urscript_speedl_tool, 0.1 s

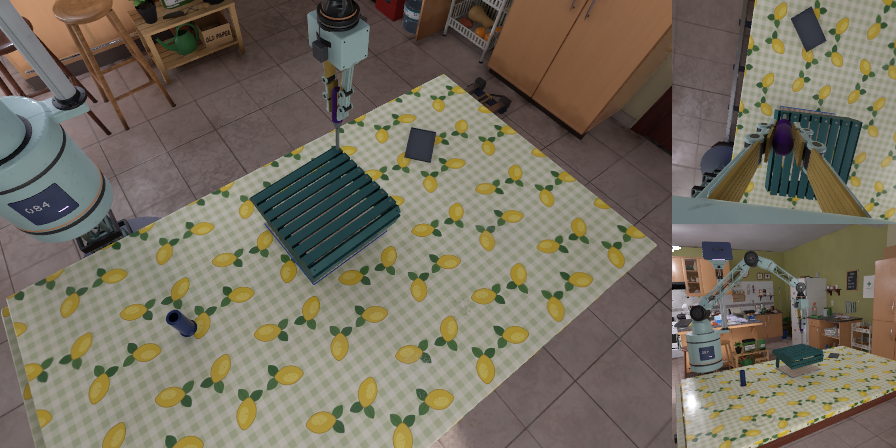R 7 709 766, 0 100 0, 63 0 -78, 30. Base. Camera 1050, 0 87 50, 100 0 0

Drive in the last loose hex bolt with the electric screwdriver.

speedl(in_tool([0.000, 0.000, 0.000, 0.00, 0.00, 0.00]), a=5)
rq_move(255)
set_base([0.000, 0.000, 0.00])
